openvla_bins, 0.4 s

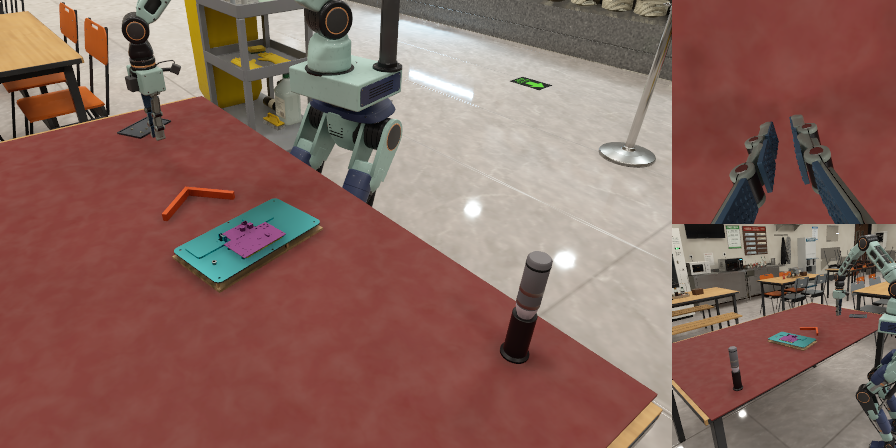R -505 -262 1443, 0 83 56, 67 42 -61, 17. Base. Camera 671, -1 -83 -56

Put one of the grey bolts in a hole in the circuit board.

100 89 178 128 152 143 103 128 128 128
